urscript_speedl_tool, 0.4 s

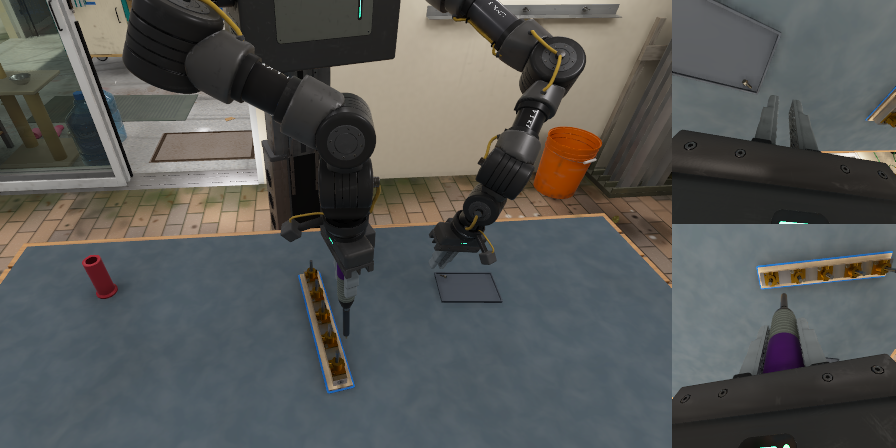R 24 529 482, 3 100 2, -37 0 93, 31. L 253 695 698, -28 95 13, -95 -25 -21, 15. Camera 777, 1 64 77, 100 -1 0

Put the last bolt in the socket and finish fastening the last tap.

speedl(in_tool([0.014, -0.019, 0.081, 0.00, 0.07, 0.22]), a=5) # right
rq_move(254) # right
speedl(in_tool([-0.020, -0.082, 0.033, 0.28, -0.11, -0.85]), a=5) # left
rq_move(221) # left
